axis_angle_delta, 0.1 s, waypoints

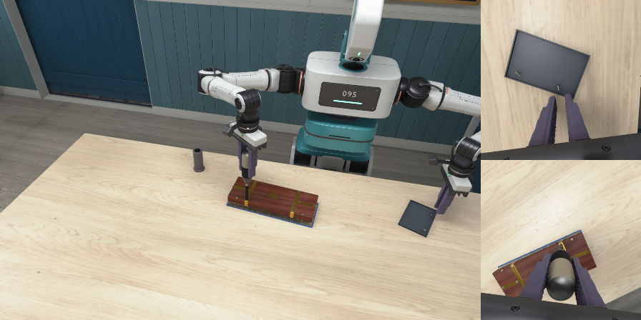R 454 -304 186, 0 1 -100, -64 -77 -1, 37. L 338 364 45, 0 1 -100, -100 -6 0, 16. Base. Camera 1331 -130 938, -76 -17 -62, -22 97 0

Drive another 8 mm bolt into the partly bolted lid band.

right position: 0.1 0.1 0.1; rotation: 0.24 -0.26 0.93 0.5; gripper: 0.0
left position: 0.0 0.0 0.1; rotation: -0.26 0.96 -0.06 0.5
base: 0.0 0.0 0.0
